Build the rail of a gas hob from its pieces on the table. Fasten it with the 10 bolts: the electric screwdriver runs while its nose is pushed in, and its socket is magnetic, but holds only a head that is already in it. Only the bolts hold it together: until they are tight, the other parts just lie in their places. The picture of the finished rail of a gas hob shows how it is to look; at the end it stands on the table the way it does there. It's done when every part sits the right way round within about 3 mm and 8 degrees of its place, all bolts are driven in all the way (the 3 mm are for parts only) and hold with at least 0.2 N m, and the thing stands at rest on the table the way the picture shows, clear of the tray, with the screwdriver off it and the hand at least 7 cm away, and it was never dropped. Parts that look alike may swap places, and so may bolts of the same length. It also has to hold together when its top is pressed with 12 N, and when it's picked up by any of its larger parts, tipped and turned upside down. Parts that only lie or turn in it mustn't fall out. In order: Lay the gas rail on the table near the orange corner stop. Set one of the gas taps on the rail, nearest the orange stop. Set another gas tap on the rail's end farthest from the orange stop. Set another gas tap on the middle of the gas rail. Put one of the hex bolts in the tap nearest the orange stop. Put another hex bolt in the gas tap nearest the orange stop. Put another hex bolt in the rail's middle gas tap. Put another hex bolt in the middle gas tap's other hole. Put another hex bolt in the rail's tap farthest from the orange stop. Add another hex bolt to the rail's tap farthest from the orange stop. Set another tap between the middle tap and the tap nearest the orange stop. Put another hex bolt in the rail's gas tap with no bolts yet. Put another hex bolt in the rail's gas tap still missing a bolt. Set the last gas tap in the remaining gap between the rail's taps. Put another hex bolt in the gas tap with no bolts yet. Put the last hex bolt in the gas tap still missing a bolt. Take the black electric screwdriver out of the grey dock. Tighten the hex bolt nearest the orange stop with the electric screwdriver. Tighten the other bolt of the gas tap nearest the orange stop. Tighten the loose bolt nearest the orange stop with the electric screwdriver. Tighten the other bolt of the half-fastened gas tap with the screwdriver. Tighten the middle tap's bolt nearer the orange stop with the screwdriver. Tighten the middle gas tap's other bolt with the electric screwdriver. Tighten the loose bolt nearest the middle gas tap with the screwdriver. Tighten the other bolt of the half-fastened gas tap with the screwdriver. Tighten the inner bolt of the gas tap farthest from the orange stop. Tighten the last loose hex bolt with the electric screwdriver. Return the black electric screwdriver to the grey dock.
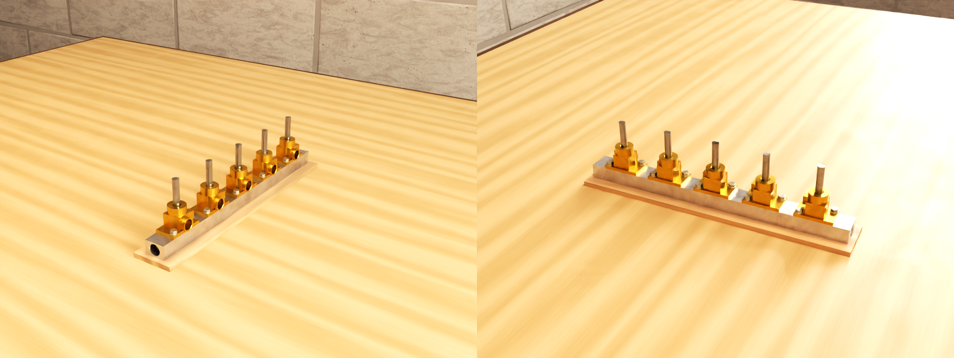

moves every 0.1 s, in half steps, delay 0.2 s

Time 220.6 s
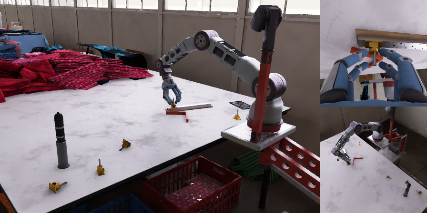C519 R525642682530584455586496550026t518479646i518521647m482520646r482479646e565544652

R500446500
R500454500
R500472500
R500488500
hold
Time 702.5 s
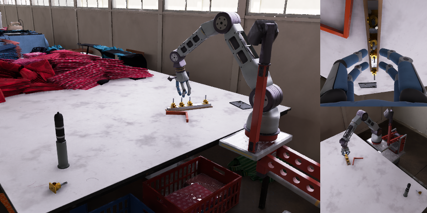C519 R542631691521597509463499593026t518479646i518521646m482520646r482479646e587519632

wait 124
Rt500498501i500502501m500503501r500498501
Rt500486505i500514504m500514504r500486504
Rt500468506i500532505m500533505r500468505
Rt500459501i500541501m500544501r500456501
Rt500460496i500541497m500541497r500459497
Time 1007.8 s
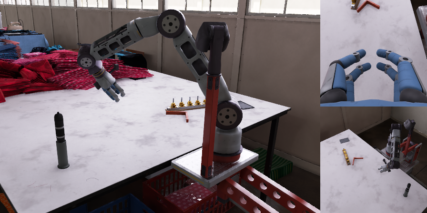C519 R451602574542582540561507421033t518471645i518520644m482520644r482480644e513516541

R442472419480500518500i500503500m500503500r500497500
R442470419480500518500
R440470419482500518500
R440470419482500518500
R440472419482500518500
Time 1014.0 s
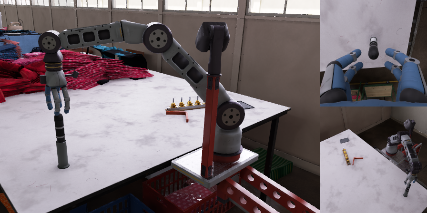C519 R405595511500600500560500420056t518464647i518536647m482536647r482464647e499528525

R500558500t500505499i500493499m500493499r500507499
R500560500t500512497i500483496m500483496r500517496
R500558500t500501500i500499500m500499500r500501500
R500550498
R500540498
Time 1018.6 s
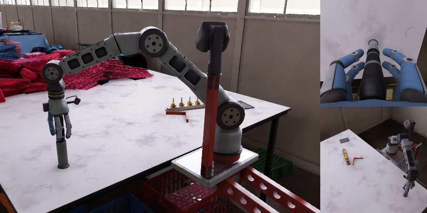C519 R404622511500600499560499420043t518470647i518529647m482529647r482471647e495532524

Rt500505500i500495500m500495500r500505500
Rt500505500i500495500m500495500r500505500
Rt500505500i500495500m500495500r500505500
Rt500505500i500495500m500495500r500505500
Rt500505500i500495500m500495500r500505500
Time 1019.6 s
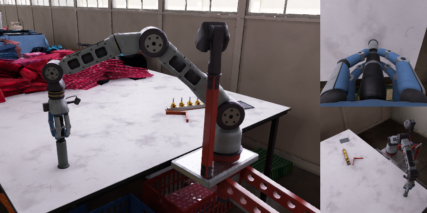C519 R404622511500600499560499420015t518485647i518515647m482516647r482484647e495532524

Rt500506498i500494497m500493497r500508497
Rt500514495i500485493m500485493r500518492
Rt500521492i500477488m500477488r500527487
Rt500520491i500476488m500476487r500527487
Rt500518492i500477488r500525488
hold
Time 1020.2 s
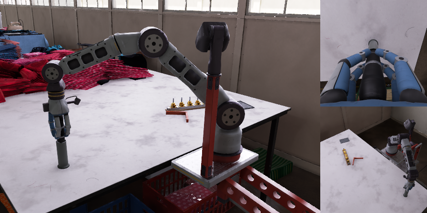C519 R404622511500600499560500420007t519488646i518511646m482511646r482487646e495532524

Ri500477488
Rt499516492
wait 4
R500496500
R500486500
R500470500
R500448500
R500430502
R500420502m501477487
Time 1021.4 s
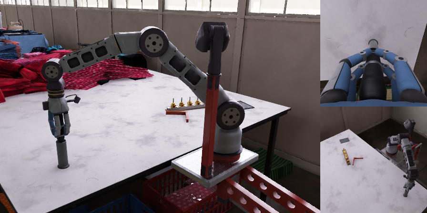C519 R404619511500600499560499420006t519489646i518511646m482511646r482488646e495532524

R500418500m501477487
R500416500i501477488r501524488
R500420502i501477488m501477488r501524488
R500434502i501477488m501477488r501524488
R500450500i501477488m501477488r501524488
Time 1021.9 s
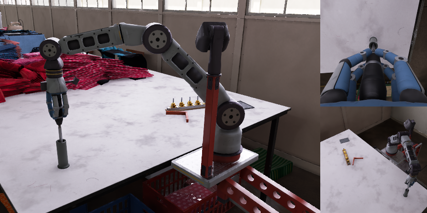C519 R404599511500600499560500420006t519489646i518511646m482511646r482488646e498528525

R500472500i501477488m501477488r501524488
Ri501477488m501477488r501524488
Ri501477488m501477488r501524488
Ri501477488m501477488r501524488
Ri501477488m501477488r501524488
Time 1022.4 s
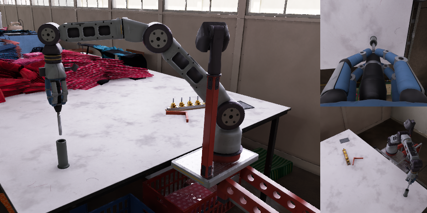C519 R405588511500600499560499420006t519489646i518511646m482511646r482488646e499528525

Ri501477488m501477488r501524488
Ri501477488m501477488r501524488
Ri501477488m501477488r501524488
Ri501477488m501477488r501524488
Ri501477488m501477488r501524488
Ri501477488m501477488r501524488
Ri501477488m501477488r502524488
Rt498515493i502477488m502477488r502524488
Ri502477488m502477488r502524488
Ri502477487m502477487r502524487
Ri502477487m502477487r502524487
Ri502477488m502477488r502524488
Ri502477488m502477487r502524488
Ri502477488m502477487r502524488
Ri502477488m502477487r502524488
Ri502477488m502477487r502524488
Ri502477488m502477487r502524488
Ri502477488m502477487r502524488
Ri502477488m502477487r502524488
Ri502477488m502477487r502524488
Ri502477488m502477487r502524488
Ri502477488m502477487r502524488
Ri502477488m502477487r502524488
Ri502477488m502477487r502524488
Rt498516492i502477488m502477487r502524488
Ri502477488m502477487r502524488
Ri502477488m502477487r502524488
Ri502477488m502476487r502524488
Ri502477488m502476487r502524488
Ri502477488m502476487r502524488
Ri502477488m502476487r502524488
Ri502477488m502476487r502524488
Ri502477488m502476487r502524488
Ri502477488m502476487r502524488
Ri502477488m502476487r502524488
Ri502477488m502476487r502524488
Ri502477488m502476487r502524488
Ri502477488m502476487r502524488
Ri502477488m502476487r502524488
Ri502477488m502476487r502524488
Ri502477488m502476487r502524488
Ri502477488m502476487r502524488
Ri502477488m502476487r502524488
Ri502477488m502476487r502524488
Ri502477488m502476487r502524488
Ri502477488m502476487r503524488
Ri503477488m502476487r503524488
Ri503477488m503476487r503524488
Ri503477488m503476487r503524488
Ri503477488m503476487r503524488
Ri503477488m503476487r503524488
Ri503477488m503476487r503524488
R508498512i503477488m503476487r503524488
R517498528498502500500i503477488m503476487r503524488
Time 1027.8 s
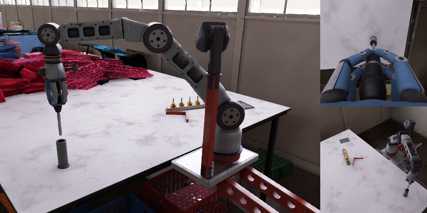C519 R404588511500600499560499420006t519489646i518511646m482511646r482488646e499528525

R527498547498506498500i503477488m503476487r503524488
R536500563498508496500i503477488m503476487r503524488
R542500579498512494500i503477488m503476487r503524488
R546500589496514492500i503477488m503476487r503524488
R550500595496516490500i503477488m503476487r503524488
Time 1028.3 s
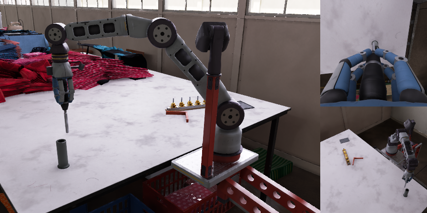C519 R410589520501600498557498418006t519489646i518511646m482511646r482488646e504523529

R550502599496516490500i503477488m503476487r503524488
R550504599498518490500i503477488m503476487r503524488
R548504597498520488500i503477488m503476487r503524488
R548504597498520488500i503477488m503476487r503524488
R548506597498522488500i503477488m503476487r503524488
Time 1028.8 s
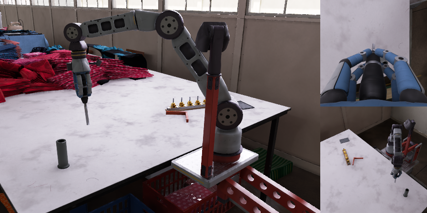C519 R423590546509599493544490411006t519489646i518510646m482511646r482488646e512517541

R550504597500522490500i503477488m503476487r503524488
R552506597500522490500i503477488m503476487r503524488
R554504597500524490500i503477488m503476487r503523488
R554506597502524488500i503477488m503476487r503523488
R556504595504524490500i503477488m503476487r503524488
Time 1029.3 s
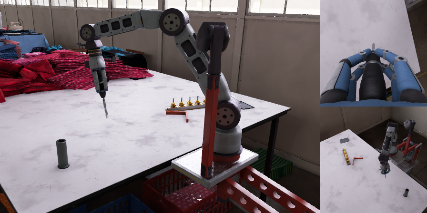C519 R437591572516598489524485404005t519489646i518510646m482511646r482488646e517515552

R556504595504524492500i503477488m503476487r503524488
R558502595504524494500i503477488m503476487r503523488
R558502595506524494500i503477488m503476487r503523488
R560500591508526496500i503477488m503476487r503523488
R562502591508526496500i503477488m503476487r503523488
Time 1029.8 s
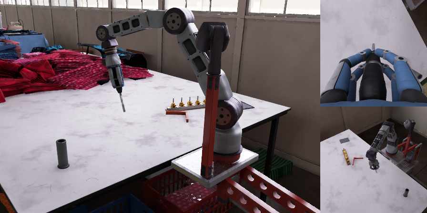C519 R453593597521597486500485401005t519489646i518510646m482511646r482488646e522515562

R564500588508524498500i503478488m503476487r503523488
R564500588508524500500i503478488m503476487r503523488
R568498584510524502500i503478488m503476487r503523488
R570500584510524504500i503478488m503476487r503523488
R570500582510524504500i503478488m503476487r503523488
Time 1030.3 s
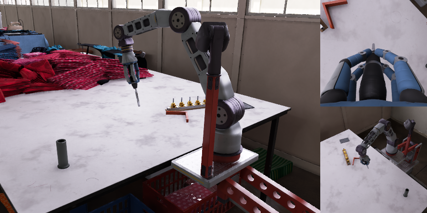C519 R470594622520597487477492403005t519489646i518510646m482511646r482488646e529514571

R572500584510522504500i503478488m503476487r503523488
R574500582510522506500i503478488m503476487r503523488
R574500582510522508500i503478488m503476487r503523488
R574500582508520506500i503478488m503476487r503523488
R572498582508518506500i503478488m503476487r503523488
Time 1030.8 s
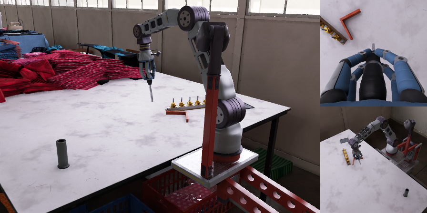C519 R489594644514599492456498410005t519489646i518510645m482511646r482488646e539512577

R572500584508518508500i503478488m503476487r503523488
R572500584508518508500i503478488m503476487r503523488
R570504584508516506500i503478488m503476487r503523488
R568508580506514506500i503478488m503476486r503523488
R556524565504512506500i503478488m503476486r503523488
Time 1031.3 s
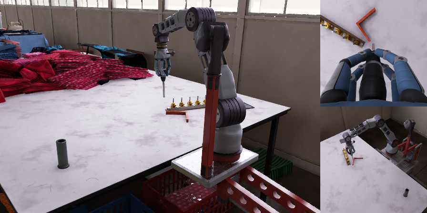C519 R509595667506600496441500419005t519489646i518510645m482511646r482488646e547514586

R539542545504510504500i503478488m503476486r503523488
R521546524504506502500i503478488m503476487r503523488
R508540510502504502500i503478488m503476487r503523488
R500526500i503478488m503476487r503523488
R500518498i503478488m503476487r503523488
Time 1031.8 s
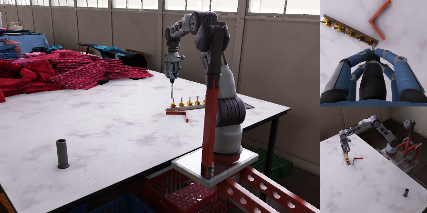C519 R522603682501600500433501426005t519489646i518510645m482510646r482488646e552519595

R500510498i503478488m503476487r503523488
R500506500i503478488m503476487r503523488
R500502500i503478488m503476487r503523488
Ri503478488m503476487r504523488
Ri504478488m503476487r504523488
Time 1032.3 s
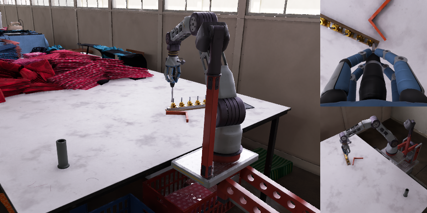C519 R522608682500600500432500426005t519489646i518510645m482510646r482488646e551519596

Ri504478488m503476487r504523488
Ri504478488m504476487r504523488
Ri504478488m504476487r504523488
Ri504478488m504476487r504523488
Ri504478488m504476487r504523488
Ri504478488m504476487r504523488
Ri504478488m504476486r504523488
Ri504478488m504476486r504523488
Ri504478488m504476487r504523488
Ri504478488m504476487r504523488
Ri504478488m504476487r504523488
Ri504478488m504476486r504523488
Ri504478488m504476486r504523488
Ri504478488m504476487r504523488
Ri504478488m504476487r504523488
Ri504478488m504476487r504523488
Ri504478488m504476486r504523488
Ri504478488m504476486r504523488
Ri504478488m504476487r504523488
Ri504478488m504476487r504523488
Ri504478488m504476487r504523488
Ri504478488m504476486r504523488
Ri504478488m504476486r504523488
Ri504478488m504476487r504523488
Ri504478488m504476487r504523488
Ri504478488m504476487r504523488
Ri504478488m504476486r504523488
Ri504478488m504476486r504523488
Ri504478489m504476487r504523488
Ri504478489m504476487r504523488
Ri504478489m504476487r504523488
Ri504478488m504476486r504523488
Ri504478488m504476486r504523488
Ri504478488m504476487r504523488
Ri504478488m504476487r504523488
Ri504478488m504476487r504523488
Ri504478489m504476487r504523488
Ri504478489m504476487r504523488
Ri504478488m504476486r504523488
Ri504478488m504476486r504523488
Ri504478488m504476487r504523488
Ri504478488m504476487r504523488
Ri504478488m504476487r504523488
Ri504478488m504476487r504523488
Ri504478488m504476487r504523488
Ri504478488m504476487r504523488
Ri504478488m504476487r504523488
Ri504478488m504476487r505523488
Ri505478488m504476487r505523488
Ri505478488m504476487r505523488
Ri505478488m504476487r505523488
Ri505478488m504476487r505523488
Ri505478488m505476487r505523488
Ri505478488m505476487r505523488
Ri505478488m505476487r505523488
Ri505478488m505476487r505523488
Ri505478488m505476487r505523488
Ri505478488m505476486r505523488
Ri505478488m505476486r505523488
Ri505478488m505476487r505523488
Ri505478488m505476487r505523488
Ri505478488m505476487r505523488
Ri505478488m505476487r505523488
Ri505478488m505476487r505523488
Ri505478488m505476487r505523488
Ri505478488m505476487r505523488
Ri505478488m505476487r505523488
Ri505478488m505476487r505523488
Ri505478488m505476487r505523488
Ri505478488m505476486r505523488
Ri505478488m505476486r505523488
Ri505478488m505476487r505523488
Ri505478488m505476487r505523488
Ri505478488m505476487r505523488
Ri505478488m505476487r505523488
Ri505478488m505476487r505523488
Ri505478488m505476487r505523488
Ri505478488m505476487r505523488
Ri505478488m505476487r505523488
Ri505478488m505476487r505523488
Ri505478488m505476487r505523488
Ri505478488m505476486r505523488
Ri505478488m505476486r505523488
Ri505478488m505476487r505523488
Ri505478488m505476487r505523488
Ri505478488m505476487r505523488
Ri505478488m505476487r505523488
Ri505478488m505476487r505523488
Ri505478488m505476487r505523488
Ri505478488m505476487r505523488
Ri505478488m505476486r505523488
Ri505478488m505476486r505523488
Ri505478488m505476487r505523488
Ri505478488m505476487r505523488
Ri505478488m505476487r505523488
Ri505478488m505476487r505523488
Ri505478488m505476486r506523488
Ri506478488m505476486r506523488
Ri506478488m505476487r506523488
Ri506478488m505476487r506523488
R500500500i506478488m505476487r506523488
R498504498i506478488m505476487r506523488
R496508498i506478488m506476486r506523488
R496508498i506478488m506476486r506523488
R496508498i506478488m506476487r506523488
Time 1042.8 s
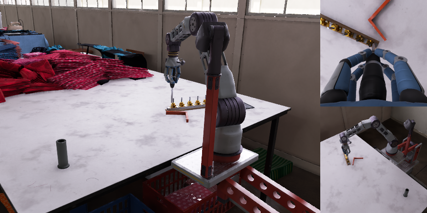C519 R522609682500600500433500426005t519489646i518510645m482510646r482488646e551519596

R498508498i506478488m506476487r506523488
R500508500i506478488m506476487r506523488
R500508500i506478488m506476487r506523488
R500506500i506478488m506476487r506523488
R500506500i506478488m506476486r506523488
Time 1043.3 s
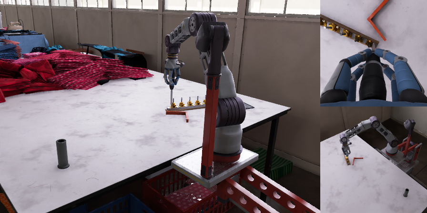C519 R521612682500600500433500426005t519489646i518510645m482510646r482488646e551520596

R500504500i506478488m506476486r506523488
Ri506478488m506476487r506523488
Ri506478488m506476487r506523488
Ri506478488m506476487r506523488
Ri506478488m506476487r506523488
Ri506478488m506476487r506523488
Ri506478488m506476487r506523488
Ri506478488m506476487r506523488
Ri506478488m506476486r506523488
R500500500i506478488m506476486r506523488
R500504500i506478488m506476487r506523488
R500506500i506478488m506476487r506523488
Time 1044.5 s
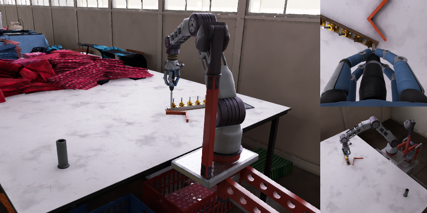C519 R521613682500600500433500426005t519489646i518510645m482510646r482488646e551520597

R502506500i506478488m506476487r506523488
R502504500t497516492i506478488m506476487r506523488
R500502500i506478488m506476487r506523488
R500502500i506478488m506476486r506523488
R500504500t498516492i506478488m506476486r506523488
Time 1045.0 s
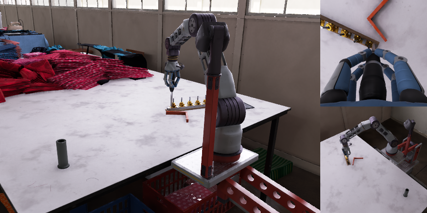C519 R521615682500600500433500426005t519489646i518510645m482510646r482488646e551521597

R500506500i506478488m506476486r506523488
R500510500i506478488m506476486r506523488
R500510500i506478488m506476486r506523488
R500510500i506478489m506476487r506523488
R500510500i506479489m506476487r506523488
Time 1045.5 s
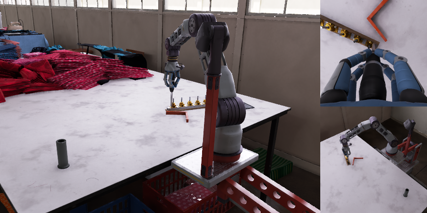C519 R521616682500600500433501426005t518489646i518510645m482510645r482488646e550521597

Ri506479488m506476486r506523488
Ri506478488m506476486r506523488
R500510500i506478488m506476486r506523488
Ri506479489m506476487r506523488
Ri506479489m506476487r506523488
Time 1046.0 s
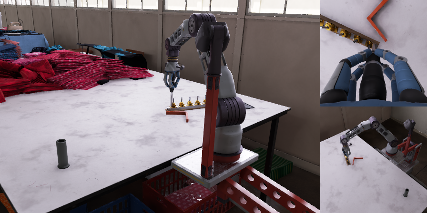C519 R521616682500600500433501426005t519489646i518510645m482510645r482488646e550521598

Ri506479489m506476487r506523488
Ri506479489m506476487r506523488
Ri506479489m506476487r506523488
R500510500i506479489m506476487r506523488
Ri506479489m506476487r506523488
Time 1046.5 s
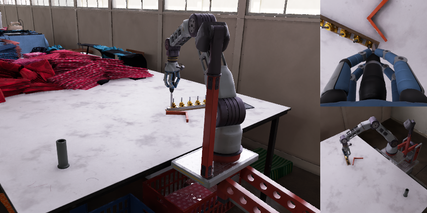C519 R521616682500600500433501426005t519489646i518510645m482510645r482488646e550521598

Ri506479489m506476487r506523488
Ri506479489m506476487r506523488
R500510500i506479489m506476487r506523488
Ri506479489m506476487r506523488
Ri506479489m506476487r506523488
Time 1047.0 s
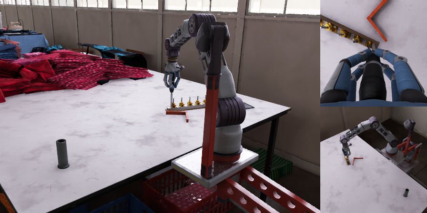C519 R521617682500600500433501426005t519489646i518510645m482510645r482488646e550521598

Ri506479489m506476487r506523488
Ri506479489m506476487r506523488
Ri506479489m506476487r506523488
R500510498i506479489m506476487r506523488
Ri506479489m506476487r506523488
